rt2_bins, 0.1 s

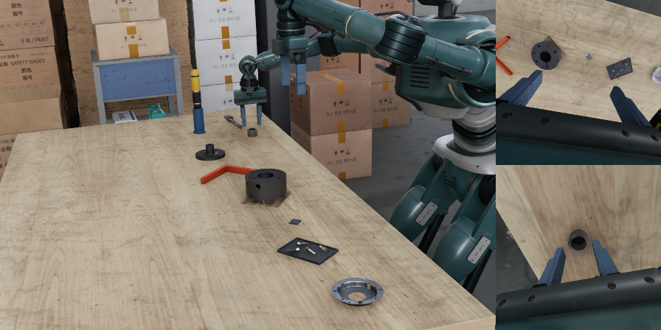R 411 -643 50, -1 0 -100, 100 0 -1, 45. L 479 88 334, 0 0 -100, 0 100 0, 110. Base. Camera 935 1546 660, -21 -92 -32, -97 24 -6

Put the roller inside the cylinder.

0 128 128 124 128 128 128 152 128 128 128 128 128 128 0 128 128 128
